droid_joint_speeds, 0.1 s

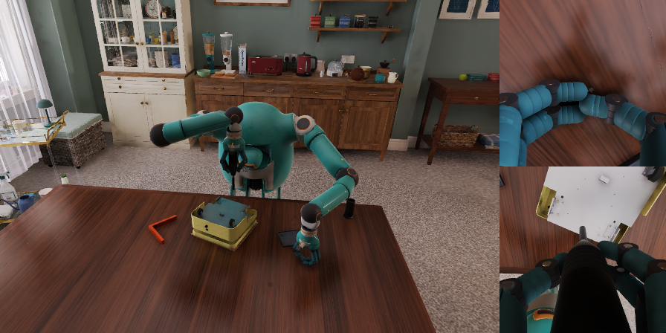R joints 109 50 -53 125 -70 105 8, 327 -69 277, -2 -2 -100, 9 -100 2, 21, tips 0 -20 146, 12 21 146, -12 17 147. L joints 69 49 -48 80 67 -90 96, 557 241 0, 0 -1 -100, -55 -84 1, 0, tips 0 6 128, 12 -5 130, -12 -5 130. Torso joints 432. Base. Camera 1551 108 922, -89 -8 -46, -9 100 1

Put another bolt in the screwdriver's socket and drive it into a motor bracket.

[-0.01, 0.01, 0.00, 0.00, 0.00, 0.00, -0.01, 0.95, 0.000, 0.000, 0.000, 0.000, 0.000, 0.000, 0.000, 0.000, 0.000, 0.03, 0.00, 0.01, 0.03, 0.01, -0.05, 0.02, 1.00, 0.000, 0.000, 0.000, 0.000, 0.000, 0.000, 0.000, 0.000, 0.000, 0.000, 0.000, 0.000, 0.00]
